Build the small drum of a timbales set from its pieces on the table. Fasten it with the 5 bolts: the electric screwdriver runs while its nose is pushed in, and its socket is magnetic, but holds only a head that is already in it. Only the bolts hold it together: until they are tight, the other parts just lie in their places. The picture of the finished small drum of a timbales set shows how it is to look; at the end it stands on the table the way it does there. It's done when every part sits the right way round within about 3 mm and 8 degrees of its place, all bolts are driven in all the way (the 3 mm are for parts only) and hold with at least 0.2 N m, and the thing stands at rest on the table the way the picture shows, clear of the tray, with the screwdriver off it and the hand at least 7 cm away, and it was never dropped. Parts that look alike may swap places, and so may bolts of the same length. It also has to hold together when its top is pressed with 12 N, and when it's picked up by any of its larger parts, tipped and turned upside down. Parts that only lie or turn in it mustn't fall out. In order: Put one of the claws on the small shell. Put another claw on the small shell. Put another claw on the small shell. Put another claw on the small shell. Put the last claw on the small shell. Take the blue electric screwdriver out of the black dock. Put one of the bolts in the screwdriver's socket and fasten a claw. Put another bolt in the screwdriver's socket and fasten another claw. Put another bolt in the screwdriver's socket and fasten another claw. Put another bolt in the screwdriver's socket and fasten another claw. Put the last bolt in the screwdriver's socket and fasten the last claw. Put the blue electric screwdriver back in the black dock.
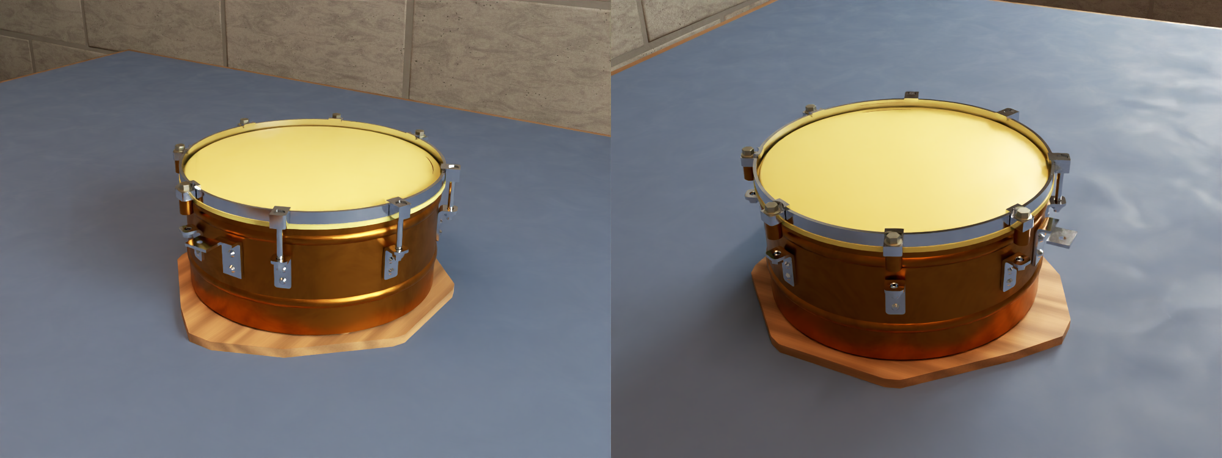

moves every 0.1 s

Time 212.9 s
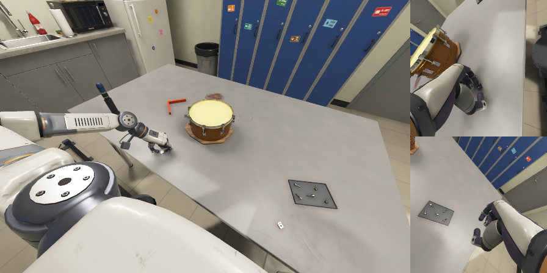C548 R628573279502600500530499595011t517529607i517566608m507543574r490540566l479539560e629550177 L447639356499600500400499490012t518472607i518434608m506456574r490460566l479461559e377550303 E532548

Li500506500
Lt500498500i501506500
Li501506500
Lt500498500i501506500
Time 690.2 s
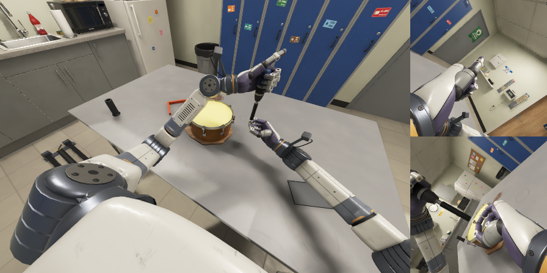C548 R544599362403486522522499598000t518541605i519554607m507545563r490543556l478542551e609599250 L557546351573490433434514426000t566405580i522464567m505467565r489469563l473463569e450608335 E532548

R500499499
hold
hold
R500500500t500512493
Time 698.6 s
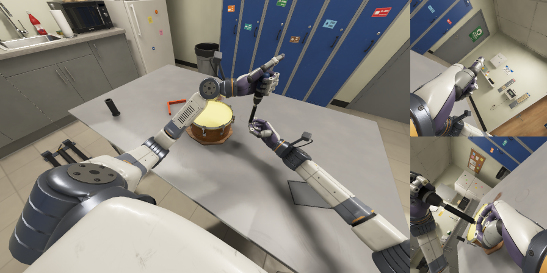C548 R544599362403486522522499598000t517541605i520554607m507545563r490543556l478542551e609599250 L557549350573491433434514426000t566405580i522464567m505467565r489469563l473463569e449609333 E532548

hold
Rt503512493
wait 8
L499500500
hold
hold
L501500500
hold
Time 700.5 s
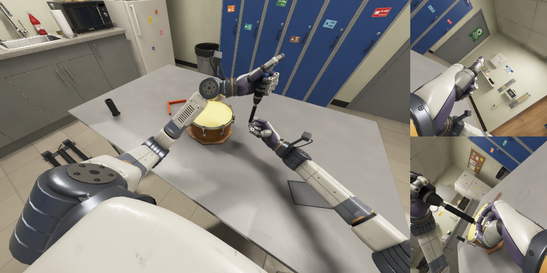C548 R544599362403486522522499598000t517541605i520554607m507545563r490543556l478542551e609599250 L557549351573491433434514426000t566405580i522464567m505467565r489469563l473463569e449609333 E532548

L500500498
L502500498
L502501499
L501501501
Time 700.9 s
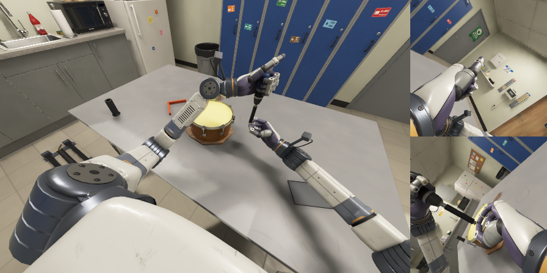C548 R544599362403486522522499598000t517541605i520554607m507545563r490543556l478542551e609599250 L557549350573491433434514426000t566405580i522464567m505467565r489469563l473463569e449609333 E532548

L500501502
L499500501
L499500500500497500500
L501501501500494500500
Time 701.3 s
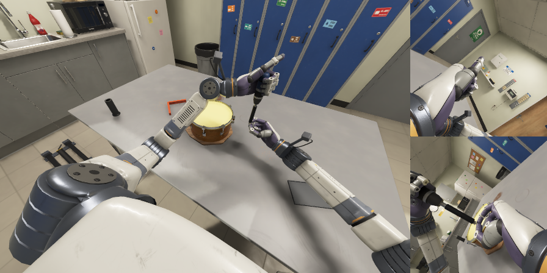C548 R544599362403486522522499598000t517541605i520554607m507545563r490543556l478542551e609599250 L557549351575491434435514425000t566405580i522464567m505467565r489469563l473463569e448609333 E532548

L502501501500493500500e492499500
L503501502500492500500
L501500501500496500500
L499500499500503500500
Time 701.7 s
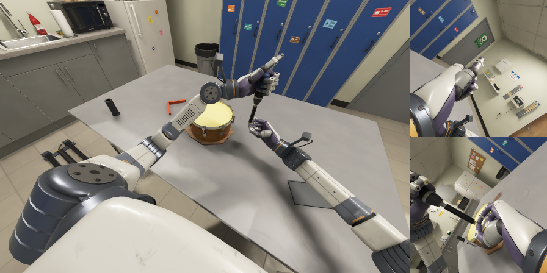C548 R544599362403486522522499598000t517541605i520554607m507545563r490543556l478542551e609599250 L558549352580492441442514419000t566405580i522464567m505467565r489469563l473463569e446609334 E532548

L498501498500507500500
L498500497500508499500e502499501
Rt504512493 L497500497500508499500
L497500498500508500500
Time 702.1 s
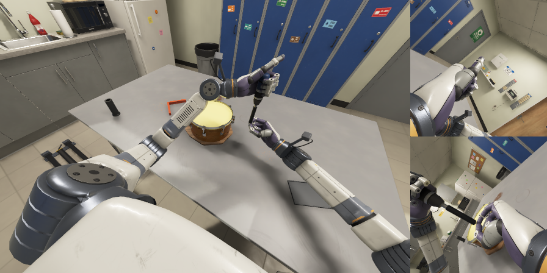C548 R544599362403486521522499598000t517541605i520554607m507545563r490543556l478542551e609599250 L557549350573491433434514426000t566405580i522464567m505467565r489469563l473463569e447608334 E532548

L497499498500508500500
L497499498501509500500
L498499498501507500500
hold
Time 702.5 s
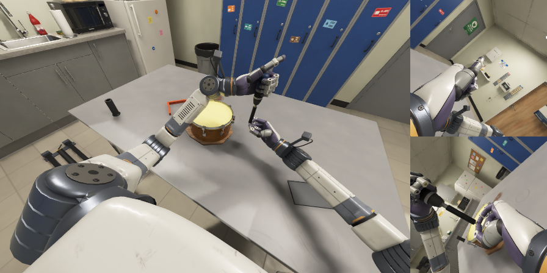C548 R544599362403486522522499598000t518541606i520554607m507545563r490543556l478542551e609599250 L556549349565491425426514434000t566405580i522464567m505467565r489469563l473463569e450608334 E532548

Ri503486489
hold
hold
hold
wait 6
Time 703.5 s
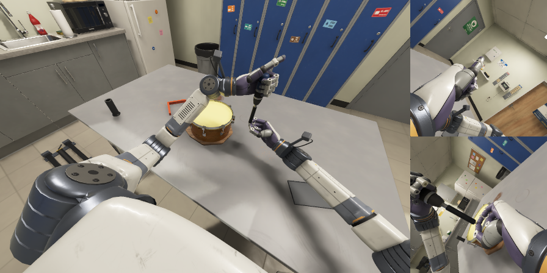C548 R544599362403486522522499598000t518541606i519554607m507545563r490543556l478542551e609599250 L556549349565491424426514435000t566405580i522464567m505467565r489469563l473463569e450608334 E532548

Rt502506497i502492495
Rt499500500i500499500
Rt500498500i500502500
R500500500t500496500i499504500
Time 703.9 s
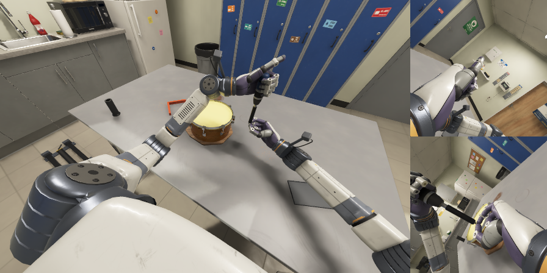C548 R544599362403486522522499598000t518539606i519555607m507545563r490543556l478542551e609599250 L556549349565491424426514435000t566405580i522464567m505467564r489469563l473463569e450608335 E532548

Rt499490500i498510499m500499503r500499502l500499501
Rt499490501i498509500m500499506r500499504l501497503
Rt499493502r500499503l500499503
Rt500497501m500500506r500499506l501499505 L499500500
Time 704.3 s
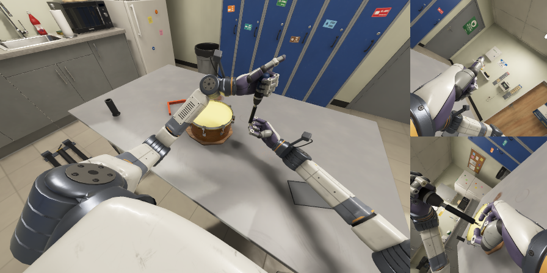C548 R544599362403486522522499598010t518529607i518565607m507544568r490541560l478540554e609599250 L556549349565491424426514435000t566405580i522464567m505467564r489469563l473463569e450608335 E532548

Rt500499500m500500505 L499500500500500500500
Rm500499505r500499505l501499504
Rr500500502l500500502
Rr500500501l500500502
Rr500500501
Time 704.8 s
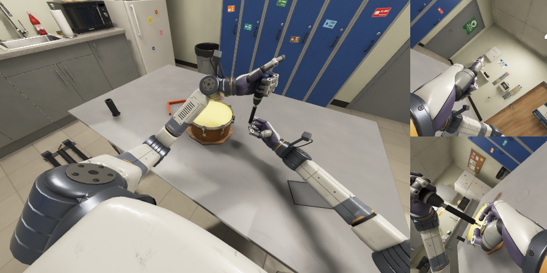C548 R544599362403486522522499598010t518529607i518565607m507543574r490540566l479539560e609599250 L556549349565491424426514435000t566405580i522464567m505467564r489469563l473463569e450608334 E532548

hold
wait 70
R502500499
R507501498
R513502497 L498498501
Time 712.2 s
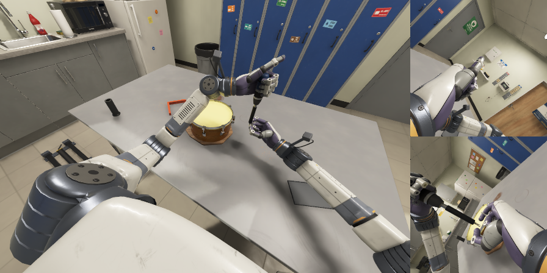C548 R546599361403486522522499598010t518529607i518565607m507543574r490540566l479539560e609599249 L556549349565491424426514435000t566405580i522464567m505467564r489469563l473463569e450608334 E532548

R518501497 L493494504
R517498497 L484493510
R509491498 L472495517
R505484496501502498500 L463499523
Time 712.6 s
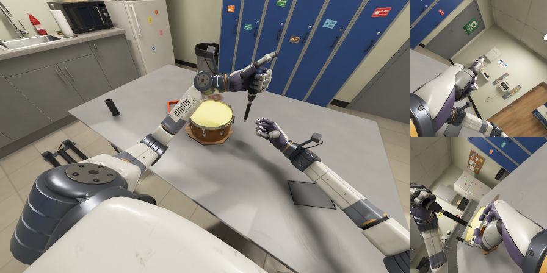C548 R552598360403486522522499598010t518529607i518565607m507543574r490540566l479539560e612597248 L549547353565491425426514434000t566405580i522464567m505467564r489469563l473463569e446607335 E532548

R507475489502507494500 L458502527501499500500
R515473480504513489500 L457503528m500497494
R522476471505518484500 L456503527r500497495
R526483466504521480500 L456503527
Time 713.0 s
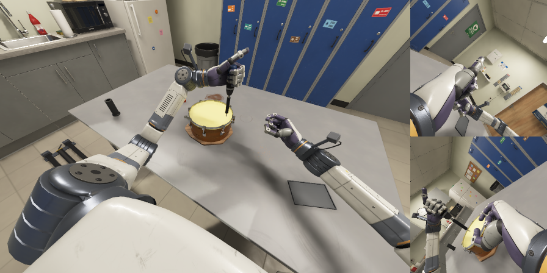C548 R558589353408500538538490592010t518529607i518565607m507543574r490540566l479539560e621593236 L531549365566491425427514433000t566405580i522464567m505467564r489469563l473463569e438606334 E532548

R529485463502522477500 L457504530501500501500
R529487462500521476500 L457504530
R530488462497519476500 L457504530501500500500e485489503
R529490463494517477500 L457505529
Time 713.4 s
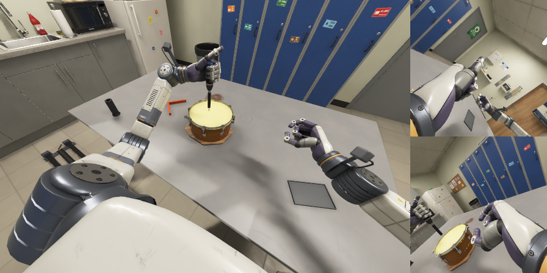C548 R572584338429529564558472576010t518529607i518565607m507543574r490540566l479539560e630581216 L512551378567492426427514433000t566405580i522464567m505467564r489469563l473463569e431603335 E532548

R529491465492515478500 L457505530
R530492465490512478500 L459506529501500501500
R531493465487510479500 L463507525m500497494
R533492464485509480500 L469508519
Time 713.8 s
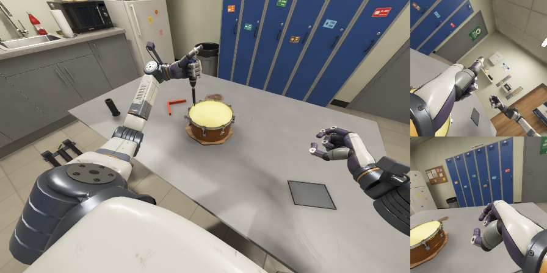C548 R586581323457557570562463569010t518529607i518565607m507543574r490540566l479539560e634563201 L494554390567492426427515433000t566405580i522465567m505467564r489469563l473463569e427597337 E532548

R533492465484506481500 L479507513
R533492467483504483500 L489506508
R533492467481502484500 L496506504m500497494
R533493467480499485500 L499504501
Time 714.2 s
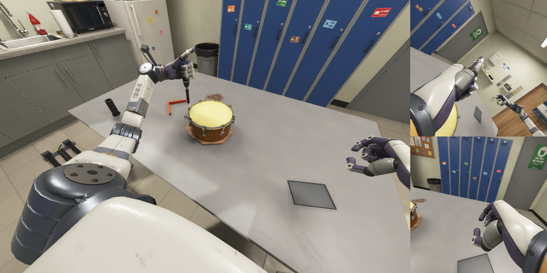C548 R601579307480581555558465573010t518529607i518565607m507543574r490540566l479539560e632553187 L488557395567492426427515433000t566405580i522465567m505468563r489469563l473463569e427595338 E532548

R533494466479497486500 L500503500
R533494465479494487500
R532494466478491489500
R532494468478490490500 Lm500497494
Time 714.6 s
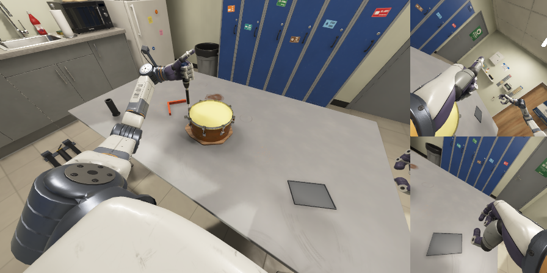C548 R615577291494596526546480586010t518529607i518565607m507543574r490540566l479539560e629550178 L488558395567492426427515433000t566405580i522465567m505468563r489469563l473463569e427595338 E532548

R530494470479488492500
R525496475483488495500
R519497482490492497500 Li500500496
R512499489495496498500
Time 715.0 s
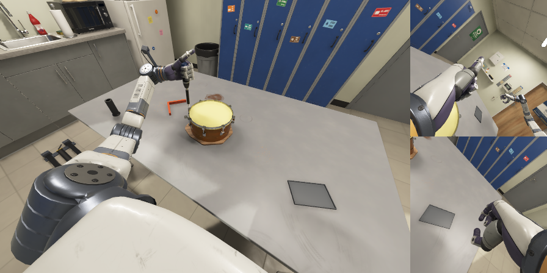C548 R626575280500600503531498595010t518529607i518565607m507543574r490540566l479539560e628549176 L488558395567492426427515433000t566405580i521465566m505468563r489469563l473463569e427595338 E532548

R505499494 Lr500497495
hold
hold
hold
hold
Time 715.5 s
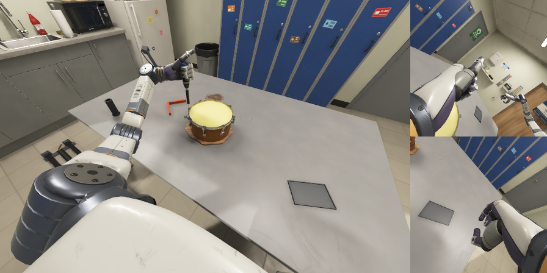C548 R628575278501600501530499595010t518529607i518565607m507543574r490540566l479539560e628550175 L488558395567492426427515433000t566405580i521465566m505468562r489469563l473463569e427595338 E532548

hold
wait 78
L500501500
L500502500
L500503500500499500500
